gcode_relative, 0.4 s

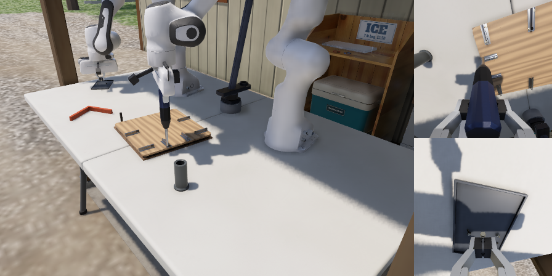R 331 -716 45, 0 0 -100, 91 -41 -1, 2. L 442 135 218, 0 -1 -100, -37 -93 0, 33. Camera 945 966 587, -56 -67 -48, -77 64 0

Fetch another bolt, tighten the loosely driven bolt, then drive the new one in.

T1 G91 G1 X6.9 Y16.0 Z12.6 A0.9 B-0.7 C0.2 S0.0
T2 G91 G1 X-1.9 Y0.2 Z-3.5 A0.0 B0.0 C0.0 S0.0
